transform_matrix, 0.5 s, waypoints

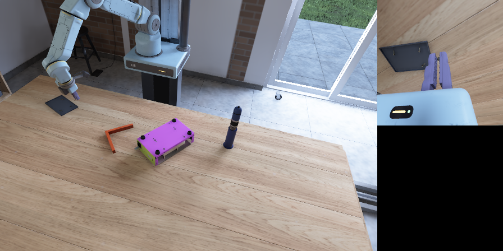R 551 -176 93, -23 8 -97, 33 95 0, 6. Base. Camera 1326 542 825, -71 -14 -69, -26 96 7
matrix: -0.918 0.327 -0.225 0.551 0.318 0.945 0.077 -0.176 0.238 -0.001 -0.971 0.093; gripper: 0.006
base: 0.000 0.000 0.000

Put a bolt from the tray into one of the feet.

matrix: -0.870 -0.193 -0.454 0.546 -0.170 0.981 -0.093 -0.066 0.463 -0.004 -0.886 0.110; gripper: 0.000
